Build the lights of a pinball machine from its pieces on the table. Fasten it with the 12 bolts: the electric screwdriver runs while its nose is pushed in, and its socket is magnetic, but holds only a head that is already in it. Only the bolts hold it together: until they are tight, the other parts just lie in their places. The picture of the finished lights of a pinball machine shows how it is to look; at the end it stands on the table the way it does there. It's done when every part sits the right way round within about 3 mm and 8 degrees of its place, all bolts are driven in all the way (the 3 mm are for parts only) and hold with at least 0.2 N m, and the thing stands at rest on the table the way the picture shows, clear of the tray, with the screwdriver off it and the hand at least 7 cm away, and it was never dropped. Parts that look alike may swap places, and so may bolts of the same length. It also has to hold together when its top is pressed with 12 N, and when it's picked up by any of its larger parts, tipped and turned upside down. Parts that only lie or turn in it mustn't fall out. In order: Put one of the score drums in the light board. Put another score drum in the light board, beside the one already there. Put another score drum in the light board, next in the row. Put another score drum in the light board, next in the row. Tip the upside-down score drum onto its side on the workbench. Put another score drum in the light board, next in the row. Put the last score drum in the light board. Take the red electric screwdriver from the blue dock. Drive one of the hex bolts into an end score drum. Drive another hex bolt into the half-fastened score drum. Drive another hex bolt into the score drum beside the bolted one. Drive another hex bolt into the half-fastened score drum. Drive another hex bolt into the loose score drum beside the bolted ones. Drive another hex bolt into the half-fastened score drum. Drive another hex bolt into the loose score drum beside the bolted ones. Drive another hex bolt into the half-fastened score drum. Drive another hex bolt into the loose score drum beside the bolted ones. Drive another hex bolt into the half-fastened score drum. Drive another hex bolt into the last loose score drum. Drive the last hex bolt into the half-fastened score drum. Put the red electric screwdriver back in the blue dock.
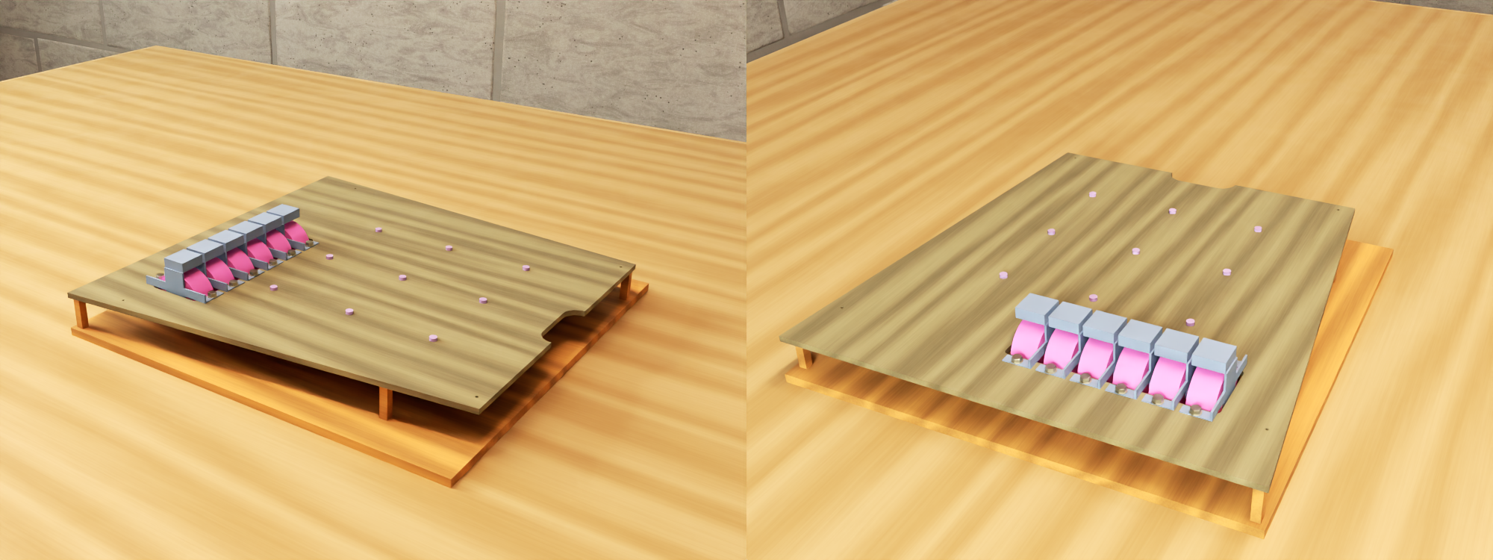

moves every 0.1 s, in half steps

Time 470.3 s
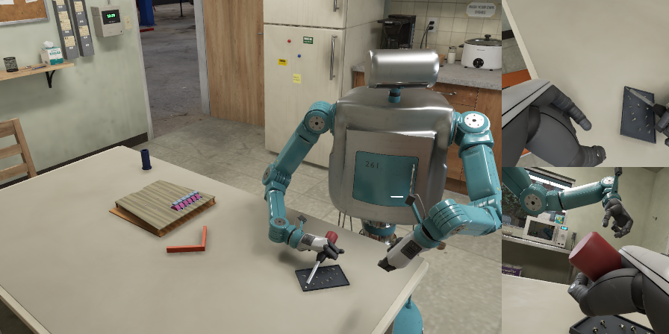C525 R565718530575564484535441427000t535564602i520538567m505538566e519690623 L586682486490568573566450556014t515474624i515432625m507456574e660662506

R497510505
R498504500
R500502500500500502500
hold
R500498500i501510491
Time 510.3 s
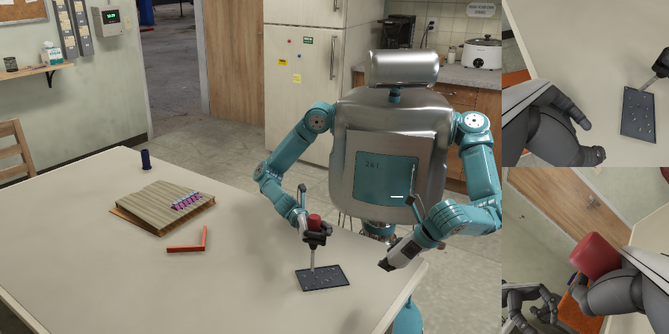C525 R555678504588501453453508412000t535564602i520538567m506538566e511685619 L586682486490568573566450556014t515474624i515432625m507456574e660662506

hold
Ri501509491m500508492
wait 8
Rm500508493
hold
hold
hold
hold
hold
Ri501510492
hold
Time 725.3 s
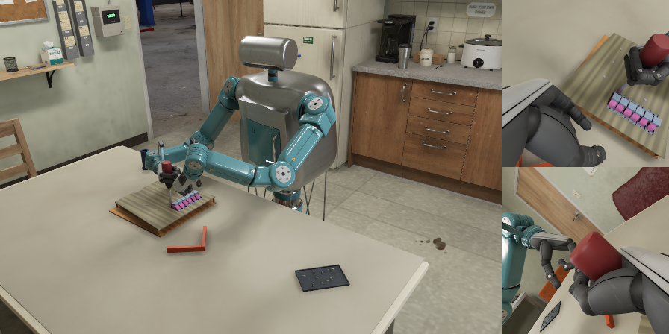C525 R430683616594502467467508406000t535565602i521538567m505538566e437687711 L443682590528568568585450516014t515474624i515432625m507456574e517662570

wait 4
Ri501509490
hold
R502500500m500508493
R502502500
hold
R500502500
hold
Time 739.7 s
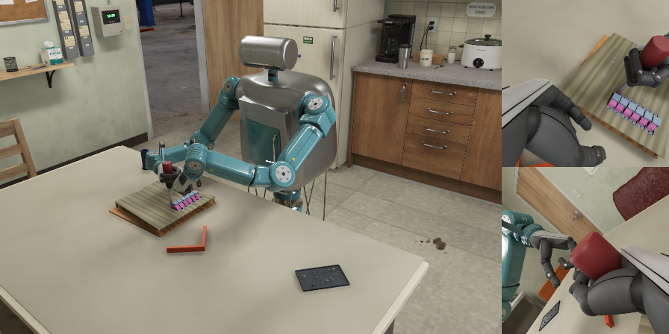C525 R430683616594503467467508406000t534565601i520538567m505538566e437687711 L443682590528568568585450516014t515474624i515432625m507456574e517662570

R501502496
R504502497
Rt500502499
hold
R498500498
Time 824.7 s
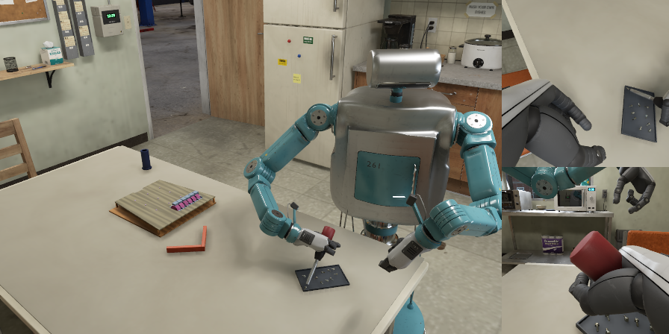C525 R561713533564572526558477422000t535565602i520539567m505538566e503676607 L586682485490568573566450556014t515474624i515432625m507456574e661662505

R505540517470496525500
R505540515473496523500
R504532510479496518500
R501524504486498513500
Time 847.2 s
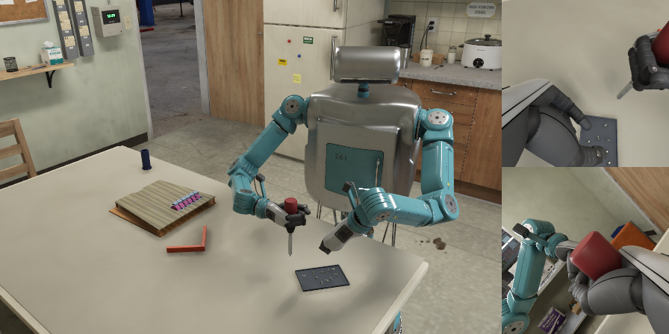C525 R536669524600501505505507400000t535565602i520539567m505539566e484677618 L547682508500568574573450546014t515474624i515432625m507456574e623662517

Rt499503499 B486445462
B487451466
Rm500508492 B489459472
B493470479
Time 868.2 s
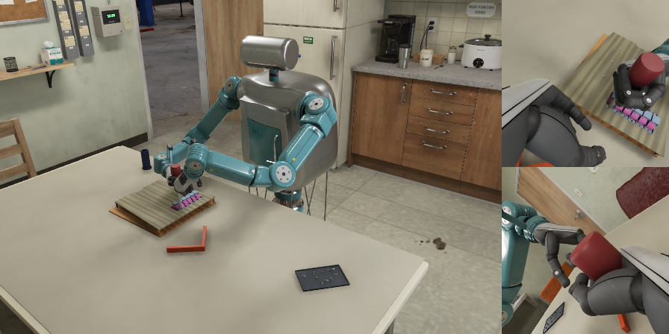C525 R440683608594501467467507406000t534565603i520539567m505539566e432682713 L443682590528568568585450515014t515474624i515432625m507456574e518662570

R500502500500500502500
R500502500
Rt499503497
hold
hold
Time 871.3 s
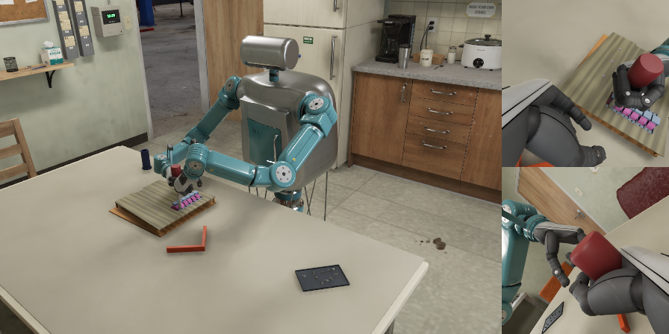C525 R440683608594502467467507406000t535566601i520539566m505538565e432682713 L443682590528568568585450515014t515474624i515432625m507456574e518662570

R504504499
hold
R502504500
R500504500
R500506500t499502499
hold
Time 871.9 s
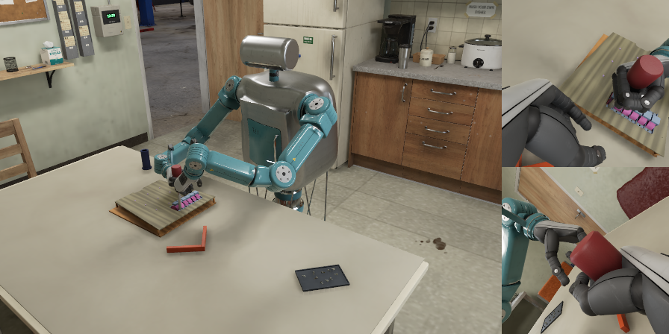C525 R440684608594503467467507406000t535565601i520539566m505538565e432682713 L443682590528568568585450515014t515474624i515432625m507456574e518662570

hold
Rm500508493
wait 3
R502506500
hold
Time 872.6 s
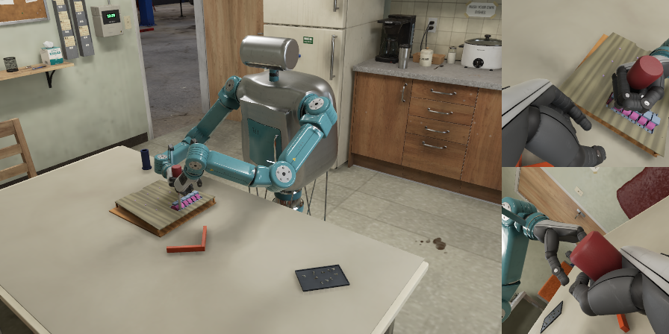C525 R440684608594503467467507406000t534565602i520539567m505538566e432682713 L443682590528568568585450515014t515474624i515432625m507456574e518662570

hold
R500506500
hold
hold
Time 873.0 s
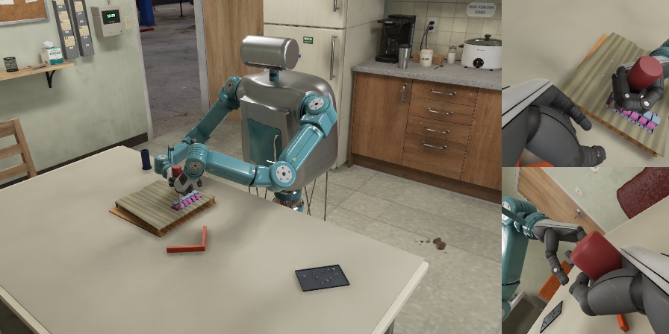C525 R440684608594503467467507406000t534565602i520539566m505538566e432682713 L443681590528568568585450515014t515474624i515432625m507456574e518662570

R500506500
hold
hold
R500506500
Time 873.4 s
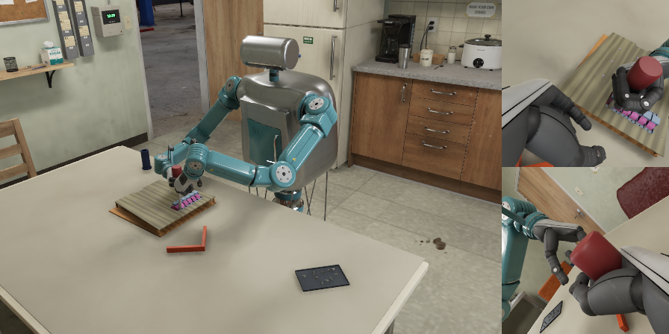C525 R440684608594503467467507406000t534565602i520539566m505538566e432682713 L443681590528568568585450515014t515474624i515432625m507456574e518662570

R500508500
Rt500502499
hold
R502506500
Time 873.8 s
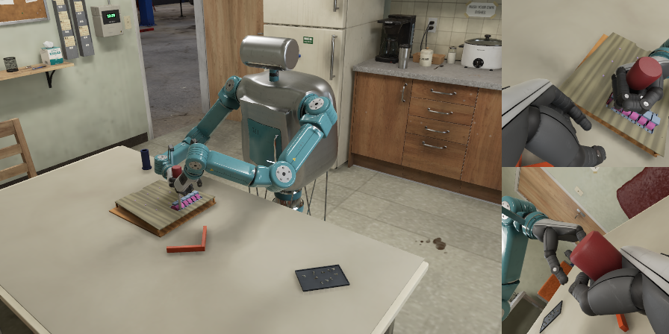C525 R440685608594503467467507406000t535565602i520539566m505538566e432682713 L443681590528568568585450515014t515474624i515432625m507456574e518662570

hold
R500506500
R500508500
hold
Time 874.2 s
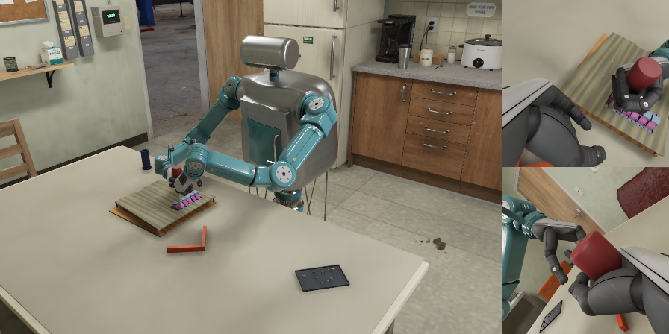C525 R441685608594503467467507406000t535565602i520539566m505538566e432682713 L443681590528568568585450515014t515474624i515432625m507456574e518662570

Ri500509491
hold
hold
hold
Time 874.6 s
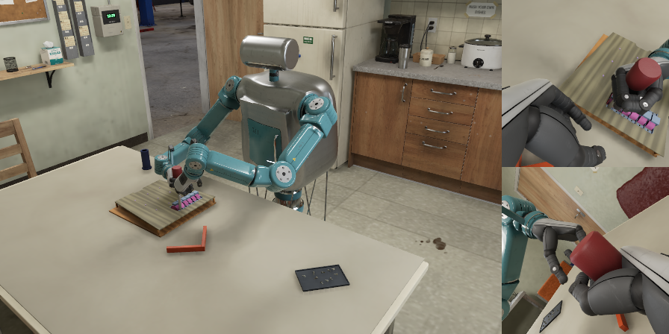C525 R441685608594503467467507406000t535565602i520539567m505539566e432683713 L443681590528568568585450515014t515474624i515432625m507456574e518662570

hold
hold
Ri501508490
Rt499503499
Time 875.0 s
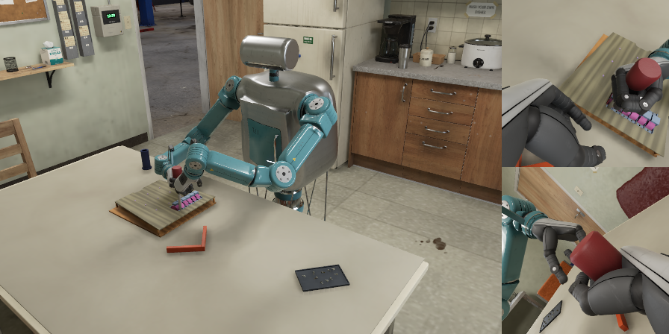C525 R441685608594503467467507406000t535565602i520539567m505539566e432683713 L443681590528568568585450515014t515474624i515432625m507456574e518662570

Ri502508490
hold
hold
Rm500508493
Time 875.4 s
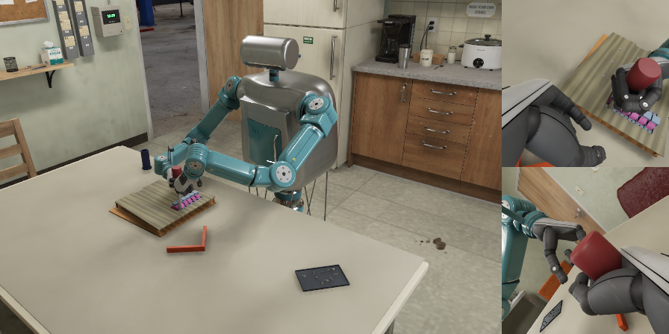C525 R440685608594503467467507406000t535565603i520539566m505538565e432682713 L443681590528568568585450515014t515474624i515432625m507456574e518662570

hold
Rt499503498
hold
R500506500
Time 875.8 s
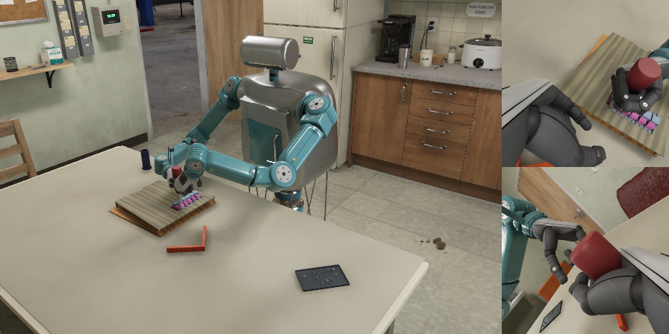C525 R441685608594503467467507406000t535565602i520539566m505538565e432683713 L443681590528568568585450515014t515474624i515432625m507456574e518662570

hold
hold
Rt499503497i501509491
hold
hold
hold
hold
Rt499502499
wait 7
Rt499501499
hold
hold
hold
hold
hold
hold
Rt499502500i501508490
hold
hold
hold
hold
Rt499503498
hold
hold
hold
hold
Rt499503498
hold
hold
Rt500503497
hold
hold
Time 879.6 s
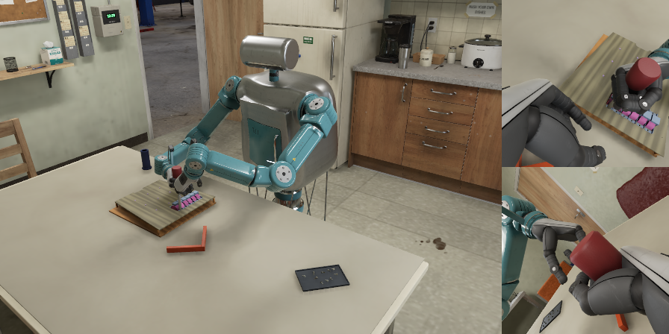C525 R440685608594503467467507406000t535565602i520539566m505538566e432683713 L443681590528568568585450515014t515474624i515432625m507456574e518662570

hold
hold
Rt499502499
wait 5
Rt499502499
hold
hold
hold
hold
Rt499502499
hold
hold
hold
hold
R500498500
R500488500
R500466500
R498434498
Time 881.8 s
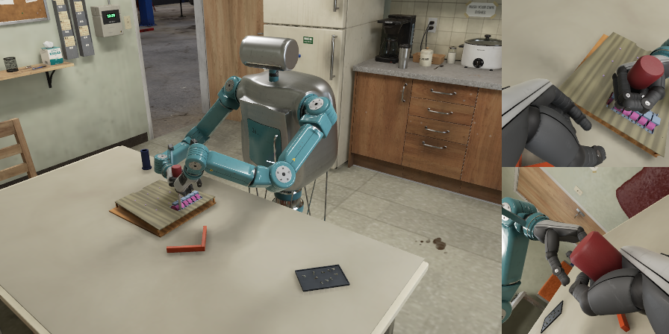C525 R440682608594502467467508406000t534565602i520539566m505538566e432682713 L443682590528568568585450515014t515474624i515432625m507456574e518662570

R495428517500508500500m500508493e477476534
R488446547500522500500
R486468571498532500500
R485482582498536500500
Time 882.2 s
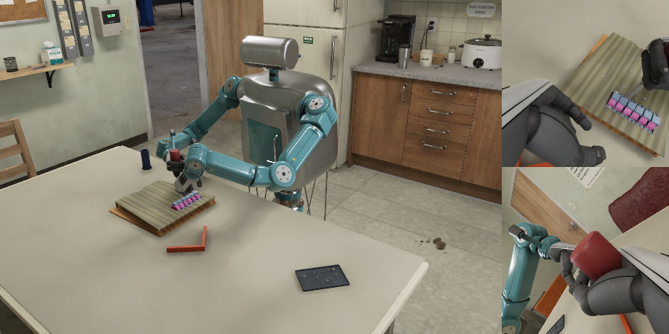C525 R438670616589502454454507411000t534565602i520539566m505539566e430678728 L443682590528568568585450515014t515474624i515432625m507456574e518662570

R489488577498534500500
R489490569500530500500e521468598
R492494548500520500500
R497498521
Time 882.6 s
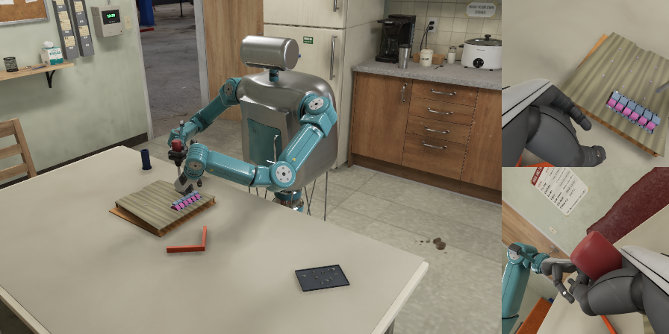C525 R435668630577502436436507424000t534565602i520539566m505539566e434672749 L443682590528568568585450515014t515474624i515432625m507456574e518662570

hold
R500498498500500500500
hold
hold
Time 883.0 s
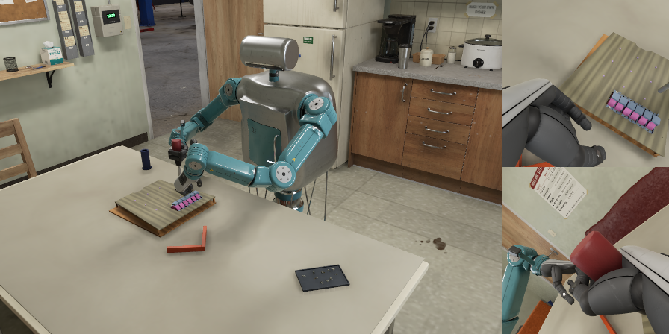C525 R435668630576501435435507424000t534565602i520539566m505539566e435672749 L443681590528568568585450515014t515474624i515432625m507456574e518662570

hold
hold
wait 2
B500504503
B499514510
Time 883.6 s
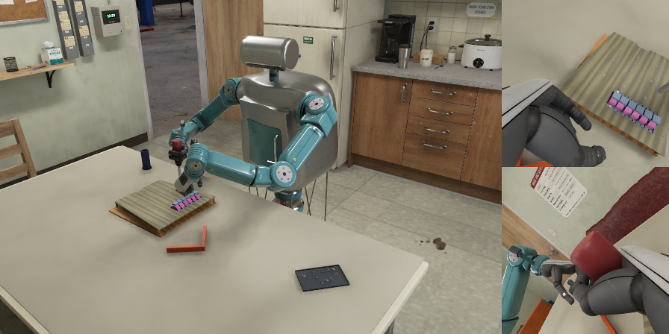C525 R436668629577501436436507424000t534565602i520539566m505539566e435673748 L444682589528568568585450516014t515474624i515432625m507456574e519662570

Rt500502499 B498528519
B497541527
B496550533
B495557538
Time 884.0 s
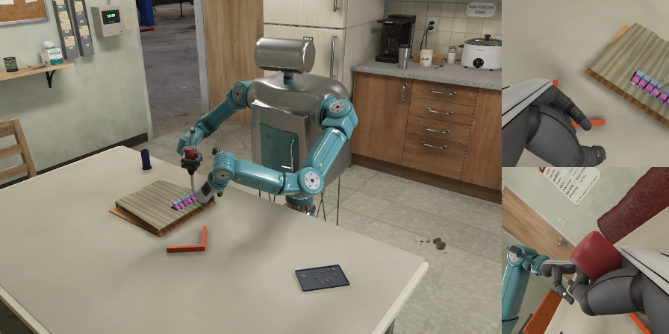C525 R455668607582501443443507418000t535565602i520539566m505539566e442673729 L467682568522568570583450523014t515474624i515432625m507456574e539662557

B495560540
B495559540
B496555538
B496548533
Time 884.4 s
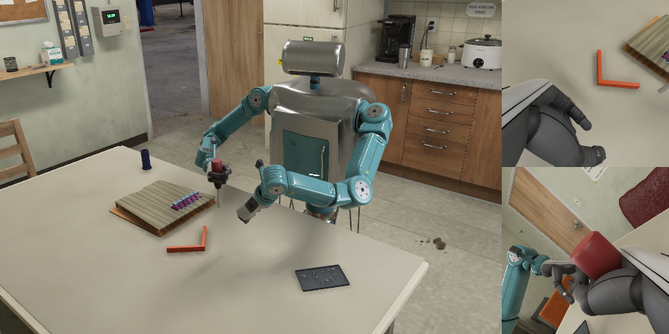C525 R483668580588501453453507412000t535565602i520539566m505539566e456673699 L500682543513568572580450533014t515474624i515432625m507456574e573662541

Rm501508492 B497538526
B498525518
R497500505500500502500 B499512509
Rm500508492 B501507505
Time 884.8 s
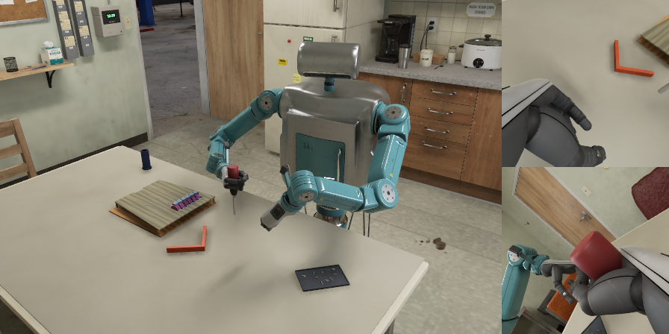C525 R495668571591502458458507410000t535565602i520539566m506539566e463673686 L513682534509568573578450537014t515474624i515432625m507456574e590662534

B503513509
B506527518
R505500495t499503498i501509491 B508541527
B510551533
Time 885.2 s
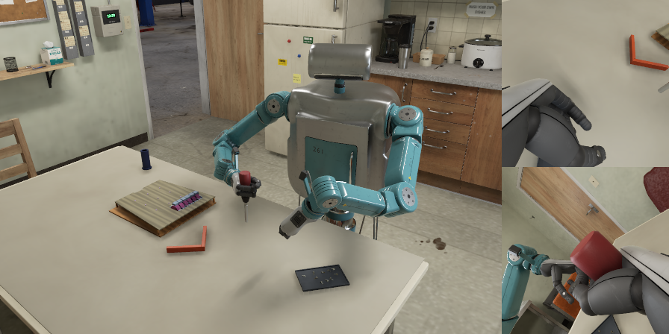C525 R509668556593502463463507407000t535565602i520539566m506539566e469672672 L530682521505568573576450542014t515474624i515432625m507456574e603662527

B511557537
B511559539
B511559540
B511556537
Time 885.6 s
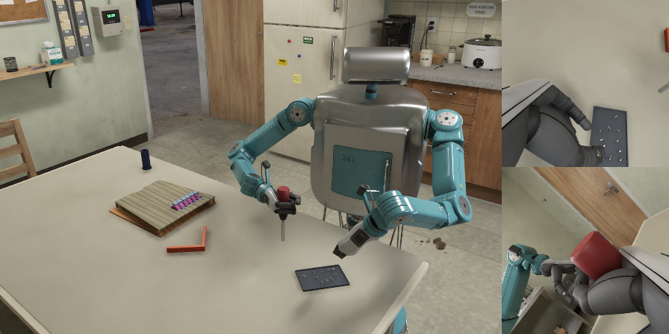C525 R539668530597502475475507403000t535565602i520539567m506539566e485673640 L564682497496568573570450551014t515474624i515432625m507456574e636662513

B509549533
Rm499508492 B507539526
B505527519
B503514510
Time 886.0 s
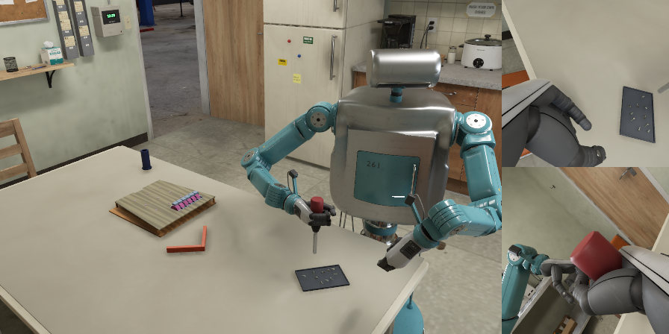C525 R560668516598502482482507402000t535565602i520539567m505539566e499673620 L587682485490568573566450555014t515474624i515432625m507456574e660662505

Rm500508492
hold
hold
hold
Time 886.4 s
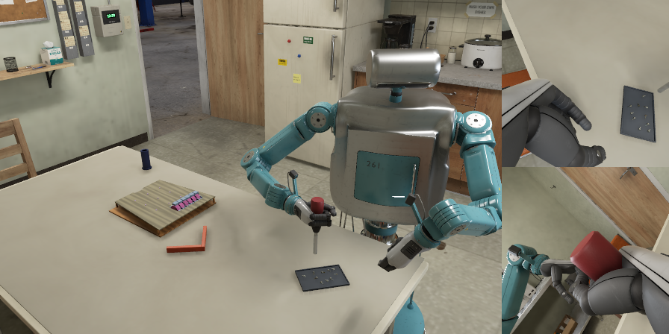C525 R559668516598502482482507402000t535565602i520539567m505539566e500672619 L586682486491568573566450555014t515474624i515432625m507456574e661662505

hold
hold
Rm501508492
Ri502508490
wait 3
